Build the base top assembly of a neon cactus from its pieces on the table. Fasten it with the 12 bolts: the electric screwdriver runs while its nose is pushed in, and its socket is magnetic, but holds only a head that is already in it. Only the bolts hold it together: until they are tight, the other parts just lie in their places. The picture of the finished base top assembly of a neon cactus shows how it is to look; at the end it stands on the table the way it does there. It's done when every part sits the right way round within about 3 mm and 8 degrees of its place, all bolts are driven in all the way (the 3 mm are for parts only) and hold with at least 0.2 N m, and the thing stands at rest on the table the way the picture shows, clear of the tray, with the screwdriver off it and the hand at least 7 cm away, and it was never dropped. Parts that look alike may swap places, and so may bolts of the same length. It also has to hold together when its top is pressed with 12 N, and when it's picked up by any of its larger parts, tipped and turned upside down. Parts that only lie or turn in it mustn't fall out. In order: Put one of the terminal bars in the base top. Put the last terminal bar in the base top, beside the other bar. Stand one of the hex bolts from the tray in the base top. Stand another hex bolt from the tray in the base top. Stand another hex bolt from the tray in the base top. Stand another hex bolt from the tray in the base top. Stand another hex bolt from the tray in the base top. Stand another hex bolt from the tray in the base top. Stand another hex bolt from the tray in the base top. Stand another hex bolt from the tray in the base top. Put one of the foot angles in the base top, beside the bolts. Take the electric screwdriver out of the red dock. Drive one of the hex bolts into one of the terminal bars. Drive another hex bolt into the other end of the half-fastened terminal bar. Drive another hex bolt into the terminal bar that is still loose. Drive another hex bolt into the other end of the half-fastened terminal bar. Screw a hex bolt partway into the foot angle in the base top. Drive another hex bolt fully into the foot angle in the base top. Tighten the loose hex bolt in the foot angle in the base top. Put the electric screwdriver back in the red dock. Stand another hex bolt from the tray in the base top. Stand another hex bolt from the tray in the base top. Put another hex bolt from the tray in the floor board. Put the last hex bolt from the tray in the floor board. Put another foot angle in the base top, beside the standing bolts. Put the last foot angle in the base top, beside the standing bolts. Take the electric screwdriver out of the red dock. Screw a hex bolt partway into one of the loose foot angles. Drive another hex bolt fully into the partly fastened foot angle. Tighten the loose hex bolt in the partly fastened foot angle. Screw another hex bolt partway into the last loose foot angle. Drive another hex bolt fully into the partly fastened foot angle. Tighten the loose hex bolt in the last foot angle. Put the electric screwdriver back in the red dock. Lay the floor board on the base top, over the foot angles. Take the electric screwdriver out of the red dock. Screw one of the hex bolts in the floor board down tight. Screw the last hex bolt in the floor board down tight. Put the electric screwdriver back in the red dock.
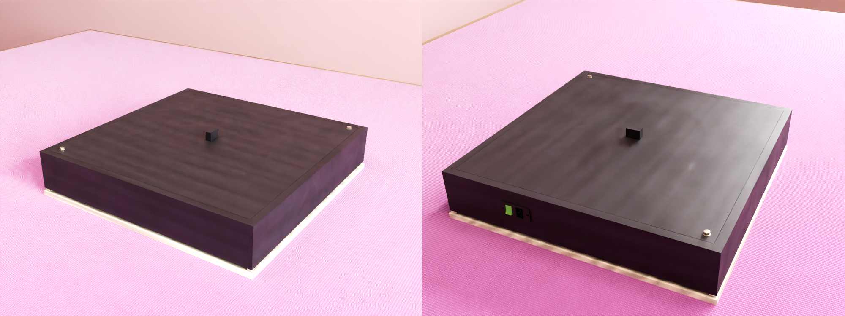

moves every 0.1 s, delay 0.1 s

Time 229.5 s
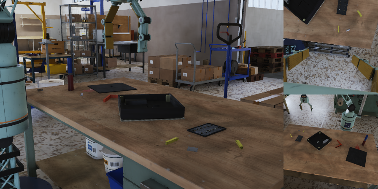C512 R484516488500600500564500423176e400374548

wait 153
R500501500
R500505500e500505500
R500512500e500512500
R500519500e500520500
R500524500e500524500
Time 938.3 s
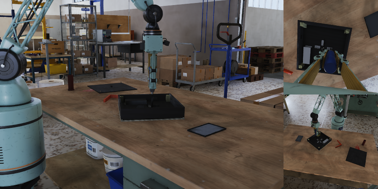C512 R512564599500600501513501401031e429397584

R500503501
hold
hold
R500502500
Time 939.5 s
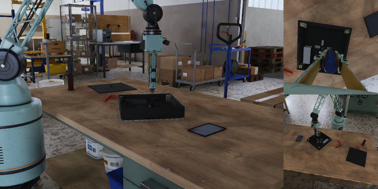C512 R512563599501600501513501401031e428397584

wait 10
R500495501
R500488502
R499484511
R496488523
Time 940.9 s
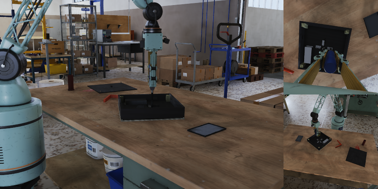C512 R512559601501600502513502401031e426395584

R494497529
R494502526
R497506518
R499508508
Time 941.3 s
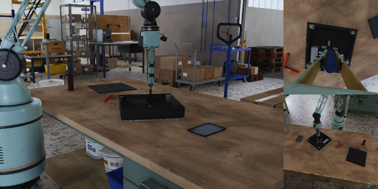C512 R510560612501600500513500401031e425395590

R500507501
hold
hold
hold
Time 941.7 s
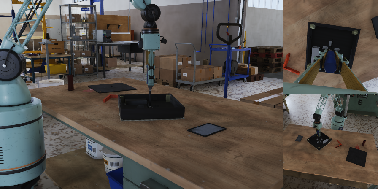C512 R510562612501600502513502401031e426396590

hold
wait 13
R499501500
R499504499
R499505498
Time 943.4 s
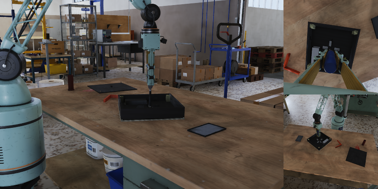C512 R510562612501600502513501401031e427396590

R500504499
R500503500
R500505500
hold
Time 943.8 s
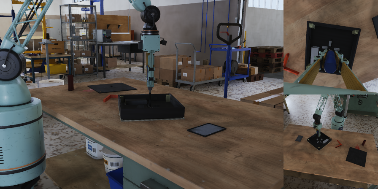C512 R510564612501600501513501401031e428397590

hold
hold
hold
R500496500
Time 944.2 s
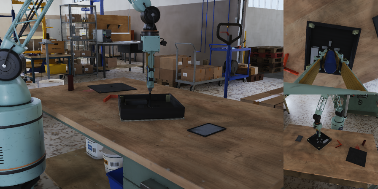C512 R510565612501600502513501401031e428397590

R500490500
R500485500
R500481500
R500483500
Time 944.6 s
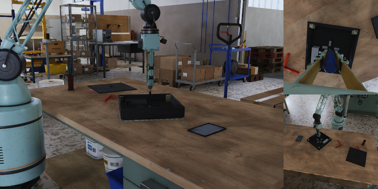C512 R510560612501600502513501401031e424395589

R500487501
R500492501
R500496500
hold
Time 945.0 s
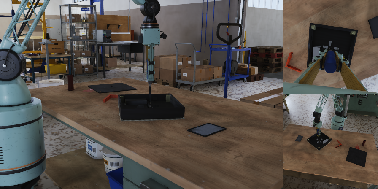C512 R510555612501600501513501401031e422394589

hold
hold
hold
hold
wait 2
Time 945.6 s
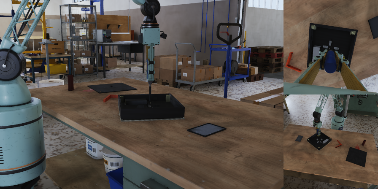C512 R510556612501600502513501401031e422394589

hold
hold
hold
hold
R500499498
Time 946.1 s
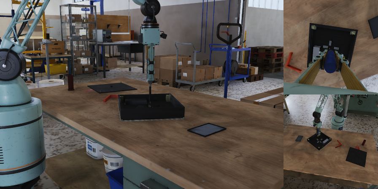C512 R510556612501600502513501401031e422394589

R503499491
R505499484
R505504482
R504508484
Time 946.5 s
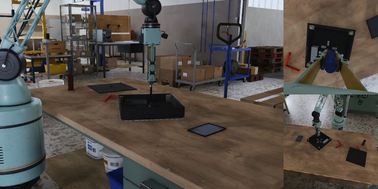C512 R512556606501600502513502401031e424394586

R502511491499500500500
R500509497
R500505500
hold
